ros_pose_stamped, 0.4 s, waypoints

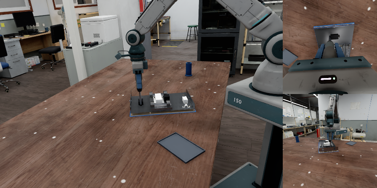R 393 -441 129, 0 0 -100, -51 -86 0, 34. Base. Camera 864 394 497, -45 -80 -40, -85 52 -7
pose: {position: {x: 0.3931, y: -0.4414, z: 0.1293}, orientation: {x: -0.964, y: 0.265, z: 0.000, w: 0.002}}
gripper: {position: 0.0341}
base: {forward: 0.0000, left: 0.0000, turn_left: 0.000}

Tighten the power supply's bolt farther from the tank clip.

pose: {position: {x: 0.3929, y: -0.4413, z: 0.1257}, orientation: {x: -0.964, y: 0.265, z: -0.001, w: 0.001}}
gripper: {position: 0.0001}
base: {forward: 0.0001, left: 0.0000, turn_left: 0.000}
